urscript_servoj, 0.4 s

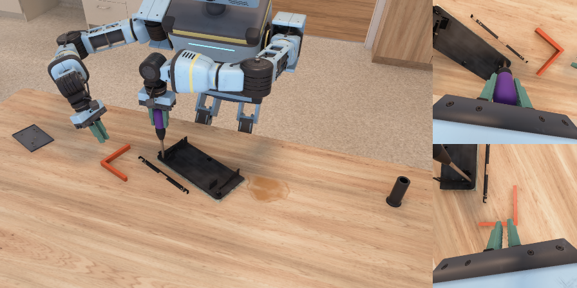R joints 92 64 -66 105 -84 75 -43, 501 -282 115, 6 42 -90, 98 -17 -1, 12. L joints 125 -2 -91 87 -84 89 -91, 432 -95 177, 0 1 -100, 0 -100 -1, 34. Torso joints 384. Base. Camera 1341 382 942, -73 -22 -65, -30 95 1
servoj([1.6104, 1.1096, -1.1444, 1.8327, -1.4606, 1.3098, -0.7526]) # right
rq_move(228) # right
servoj([2.1753, -0.0348, -1.5938, 1.5248, -1.4644, 1.5506, -1.5839]) # left
rq_move(176) # left
set_torso([0.384])
set_base([0.000, 0.000, 0.0000])

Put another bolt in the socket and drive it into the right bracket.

servoj([2.1722, -0.0347, -1.5957, 1.5242, -1.4671, 1.5488, -1.5844]) # left
rq_move(196) # left
